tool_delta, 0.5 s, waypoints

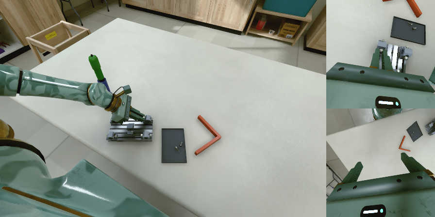R 310 139 95, 0 100 1, -87 0 50, 110. L -92 559 385, 70 72 3, 1 2 -100, 8. Base. Camera 606, 0 79 61, 100 0 0

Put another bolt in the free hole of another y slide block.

R500500500 L498499501500500500492
